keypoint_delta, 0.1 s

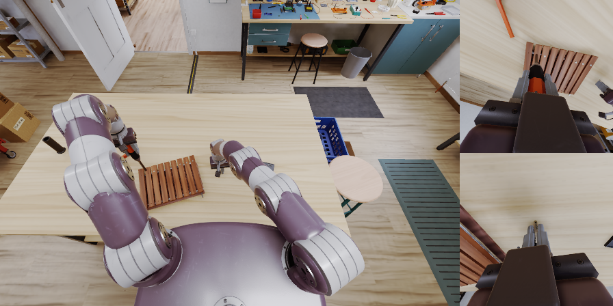R -48 930 497, 0 100 -1, 99 0 13, 8. L -433 719 484, 0 100 -1, 95 0 31, 31. Base. Camera 1713, 0 83 55, 100 0 0

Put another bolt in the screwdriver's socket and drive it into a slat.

R501508499495501500504501501 L500499500471500491529500510 B500500500
